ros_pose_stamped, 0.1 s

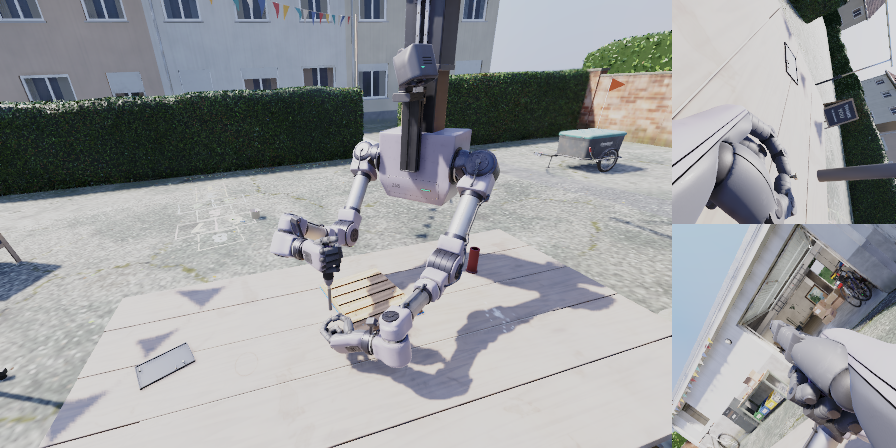R 526 49 339, -67 74 5, 74 67 7, 0, tips 65 96 80, 21 35 64, 5 32 59, -11 29 54, -27 37 67. L 569 -3 102, -46 -88 8, -78 44 45, 0, tips 16 -41 107, 21 -52 109, 5 -44 67, -12 -42 59, -28 -39 54. Base. Camera 1098 488 734, -69 -59 -41, -63 77 -5
right_pose: {position: {x: 0.5257, y: 0.0487, z: 0.3385}, orientation: {x: -0.256, y: -0.639, z: -0.317, w: 0.653}}
right_gripper: {position: 0.0000}
right_thumb: {thumb_x: 0.0648, thumb_y: 0.0956, thumb_z: 0.0798}
right_index: {index_x: 0.0210, index_y: 0.0347, index_z: 0.0637}
right_middle: {middle_x: 0.0050, middle_y: 0.0316, middle_z: 0.0585}
right_ring: {ring_x: -0.0106, ring_y: 0.0294, ring_z: 0.0541}
right_little: {little_x: -0.0268, little_y: 0.0369, little_z: 0.0667}
left_pose: {position: {x: 0.5689, y: -0.0031, z: 0.1019}, orientation: {x: 0.476, y: -0.485, z: 0.225, w: 0.698}}
left_gripper: {position: 0.0000}
left_thumb: {thumb_x: 0.0161, thumb_y: -0.0408, thumb_z: 0.1075}
left_index: {index_x: 0.0213, index_y: -0.0518, index_z: 0.1085}
left_middle: {middle_x: 0.0050, middle_y: -0.0445, middle_z: 0.0667}
left_ring: {ring_x: -0.0116, ring_y: -0.0416, ring_z: 0.0594}
left_little: {little_x: -0.0275, little_y: -0.0393, little_z: 0.0535}
base: {forward: 0.0000, left: 0.0000, turn_left: 0.000}

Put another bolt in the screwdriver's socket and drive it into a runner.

right_pose: {position: {x: 0.5265, y: 0.0475, z: 0.3391}, orientation: {x: -0.259, y: -0.641, z: -0.316, w: 0.650}}
right_thumb: {thumb_x: 0.0644, thumb_y: 0.0958, thumb_z: 0.0799}
right_index: {index_x: 0.0210, index_y: 0.0371, index_z: 0.0610}
right_middle: {middle_x: 0.0050, middle_y: 0.0357, middle_z: 0.0564}
right_ring: {ring_x: -0.0106, ring_y: 0.0305, ring_z: 0.0521}
right_little: {little_x: -0.0269, little_y: 0.0375, little_z: 0.0655}
left_pose: {position: {x: 0.5697, y: -0.0045, z: 0.1024}, orientation: {x: 0.475, y: -0.485, z: 0.226, w: 0.699}}
left_thumb: {thumb_x: 0.0170, thumb_y: -0.0427, thumb_z: 0.1074}
left_index: {index_x: 0.0213, index_y: -0.0485, index_z: 0.1067}
left_middle: {middle_x: 0.0050, middle_y: -0.0445, middle_z: 0.0663}
left_ring: {ring_x: -0.0117, ring_y: -0.0420, ring_z: 0.0587}
left_little: {little_x: -0.0275, little_y: -0.0396, little_z: 0.0533}
base: {forward: -0.0138, left: -0.0133, turn_left: 0.076}
